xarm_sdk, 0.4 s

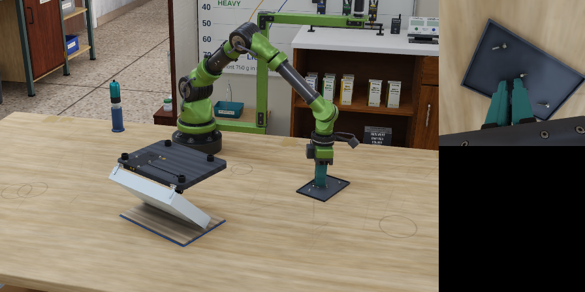R 182 436 15, 0 -1 -100, 97 26 0, 9. Camera 1824 575 840, -88 -24 -40, -26 97 -1
arm.set_servo_cartesian([181.9, 436.0, 15.4, 180.0, 0.9, 105.1])
arm.set_gripper_position(81)

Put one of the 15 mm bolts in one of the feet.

arm.set_servo_cartesian([181.4, 434.2, 15.4, 180.0, 0.9, 105.1])
arm.set_gripper_position(86)
